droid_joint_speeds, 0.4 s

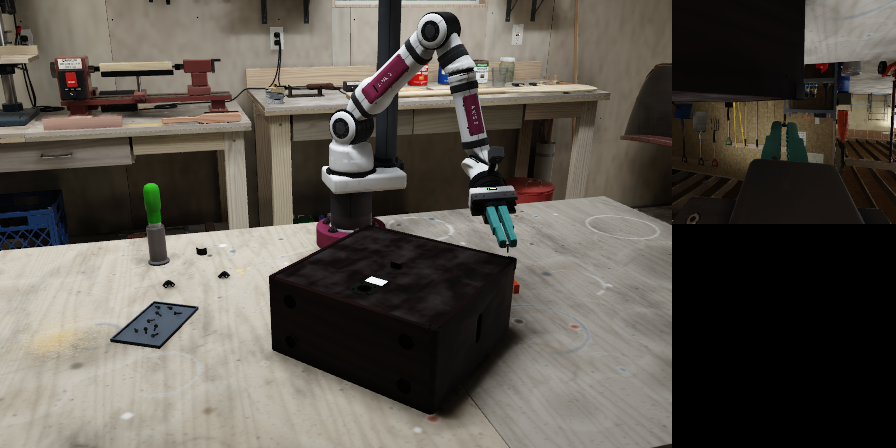R joints -38 39 124 -143 75 -31, 480 137 176, 93 -24 -29, 27 96 7, 6. Camera 1333 -389 553, -91 24 -34, 26 97 0

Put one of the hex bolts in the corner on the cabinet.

[-0.07, 0.09, -0.01, -0.08, 0.13, -0.08, 1.00]
